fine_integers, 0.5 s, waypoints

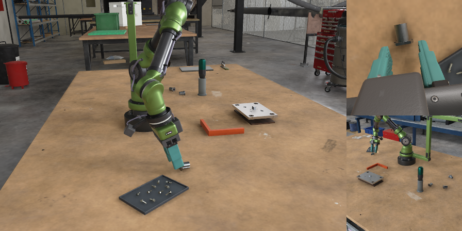R 52 -398 793, 29 5 -96, 17 -98 0, 40. Camera -70 -1216 1199, 14 94 -32, 99 -15 -2
5191,-39784,79274,-30698,-2694,-4609,4045

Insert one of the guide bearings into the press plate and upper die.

5202,-39804,77765,-30678,-2694,-4591,4046
